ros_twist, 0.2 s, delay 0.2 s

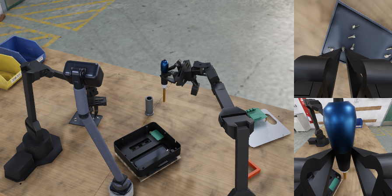R 408 -14 346, -9 94 -34, 100 9 0, 29. L 354 352 15, 0 0 -100, -51 86 0, 8. Camera -810 -521 1282, 70 34 -63, 42 -91 -2

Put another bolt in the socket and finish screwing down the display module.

right_twist: {linear: {x: 0.000, y: 0.000, z: 0.000}, angular: {x: 0.00, y: 0.00, z: 0.00}}
right_gripper: {position: 0.024}
left_twist: {linear: {x: 0.000, y: 0.000, z: 0.000}, angular: {x: 0.00, y: 0.00, z: 0.02}}
left_gripper: {position: 0.000}
